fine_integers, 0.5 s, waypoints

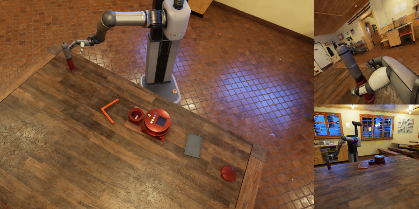R 61 -691 139, 78 -57 -26, -58 -81 5, 70, tips 13 -2 105, 18 81 105, 3 81 105, -11 81 102. Base. Camera 1157 -460 1168, -49 20 -85, 22 97 10
6109,-69109,13946,21219,-6385,15934,7004,1255,-201,10453,1760,8056,10527,340,8070,10532,-1062,8109,10221,0,0,0

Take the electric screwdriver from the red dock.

5480,-71018,14546,20394,-7533,16235,7012,1247,-234,10463,1764,8060,10525,345,8028,10517,-1058,8106,10175,-55,8,-5
